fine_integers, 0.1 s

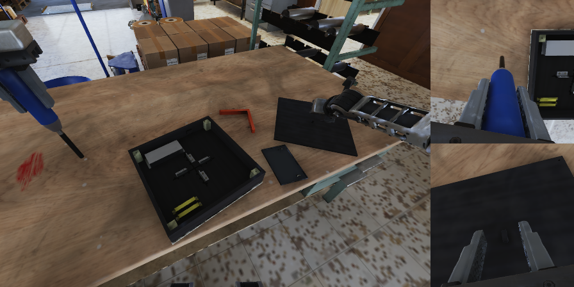R 666 -412 836, 70 -22 -68, -30 -95 0, 40. L 402 329 1073, 0 0 -100, 34 -94 0, 31. Base. Head -1 48. Camera 119 -1 1271, 67 -1 -75, -1 -100 0
66585,-41216,83573,27390,-4217,11929,4039,40153,32933,107320,30933,5356,-21,3134,0,0,0,-141,8417

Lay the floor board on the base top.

66884,-41220,82973,27390,-4219,11933,3539,40137,32921,107422,30929,5341,3,49,-1,10,1,-148,8417
